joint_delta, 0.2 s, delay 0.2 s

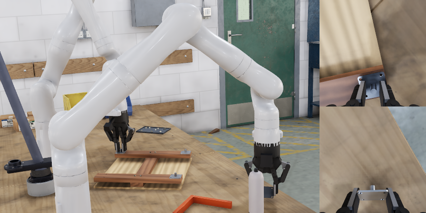R joints -7 51 0 78 0 51 63, 628 -400 45, 0 0 -100, 83 -56 0, 37. L joints 21 27 -11 132 14 22 90, 324 179 62, 0 0 -100, -73 69 -1, 20. Camera -75 -1509 584, 31 93 -21, 94 -33 -5

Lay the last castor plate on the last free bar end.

R455436428543456535567490 L496493496500498508502501
